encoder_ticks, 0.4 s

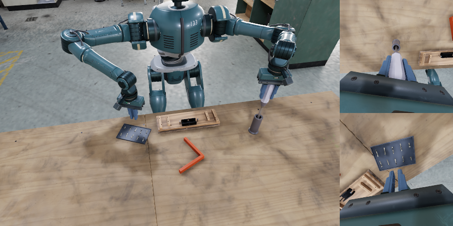R joints 111 61 -124 116 -87 72 77, 401 -279 92, 0 0 -100, -42 -91 0, 10. L joints 93 48 -77 85 -89 104 21, 514 287 226, 0 0 -100, -29 -96 0, 29. Torso joints 329. Base. Camera 1138 -212 819, -70 10 -70, 16 99 -2
3315,2737,632,3368,1057,2862,2921,10,3101,2598,1168,3019,1032,3236,2282,29,329,0,0,2048

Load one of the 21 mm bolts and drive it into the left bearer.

3308,2735,629,3367,1051,2855,2923,10,3191,2588,1106,2992,1087,3248,2275,0,334,0,0,2048
